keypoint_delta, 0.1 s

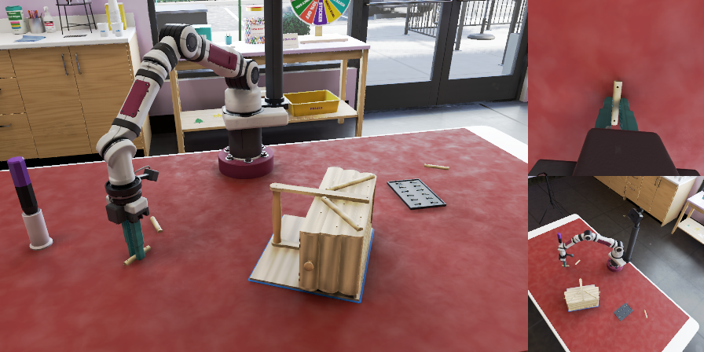R -290 558 763, 0 100 1, -85 0 53, 10. Camera 570, -1 45 90, 100 2 0

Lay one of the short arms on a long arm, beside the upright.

R500500501491500504508500493
